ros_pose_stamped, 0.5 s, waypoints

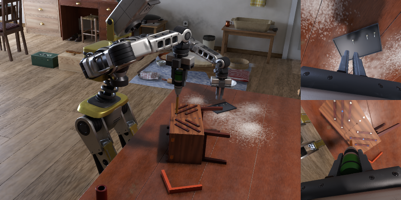R 397 -74 335, 0 0 -100, 100 0 0, 37. L 413 450 73, 0 0 -100, 88 47 0, 12. Base. Camera 987 -1352 885, -45 79 -41, 86 50 2
right_pose: {position: {x: 0.3965, y: -0.0745, z: 0.3347}, orientation: {x: -0.708, y: -0.706, z: 0.001, w: 0.001}}
right_gripper: {position: 0.0366}
left_pose: {position: {x: 0.4130, y: 0.4500, z: 0.0726}, orientation: {x: -0.514, y: -0.858, z: 0.001, w: 0.000}}
left_gripper: {position: 0.0115}
base: {forward: 0.0000, left: 0.0000, turn_left: 0.000}

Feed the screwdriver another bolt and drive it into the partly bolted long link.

right_pose: {position: {x: 0.3962, y: -0.0744, z: 0.3355}, orientation: {x: -0.708, y: -0.706, z: 0.001, w: 0.001}}
right_gripper: {position: 0.0000}
left_pose: {position: {x: 0.4148, y: 0.4643, z: 0.0521}, orientation: {x: -0.347, y: -0.938, z: 0.002, w: 0.001}}
base: {forward: -0.0006, left: 0.0001, turn_left: 0.000}
